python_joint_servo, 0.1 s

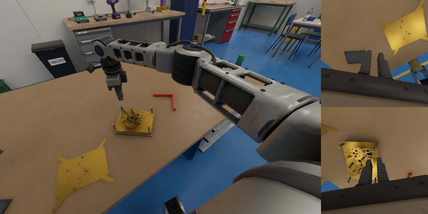R joints 86 4 -86 46 85 -90 -34, 573 -45 139, -2 1 -100, 97 -24 -2, 12. L joints 76 63 -67 107 87 -102 4, 420 303 194, 0 0 -100, -63 -78 0, 15. Torso joints 376. Base. Head -25 45. Camera 114 -34 491, 64 -30 -71, -42 -91 0
right.servo_j([1.498, 0.068, -1.497, 0.797, 1.485, -1.579, -0.602])
right.gripper.move(0.012)
left.servo_j([1.334, 1.098, -1.164, 1.870, 1.522, -1.788, 0.064])
left.gripper.move(0.015)
torso.move(0.376)
base.move(0.000, 0.000, 0.000)
head.move(-0.431, 0.786)

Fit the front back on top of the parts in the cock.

right.servo_j([1.499, 0.049, -1.497, 0.776, 1.483, -1.579, -0.609])
left.servo_j([1.330, 1.115, -1.162, 1.877, 1.525, -1.785, 0.062])
base.move(0.000, 0.000, 0.011)
head.move(-0.429, 0.785)
